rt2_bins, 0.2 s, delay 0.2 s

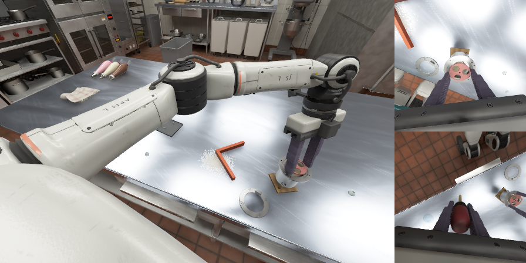R 397 -332 263, 0 0 -100, 42 91 0, 36. L 495 -96 116, -17 -20 -97, 76 -65 0, 55. Base. Head 30 45. Camera 141 40 495, 61 35 -71, 50 -87 0

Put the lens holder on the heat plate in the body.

0 128 128 128 128 128 128 204 128 128 126 128 128 128 149 128 128 128 128 128
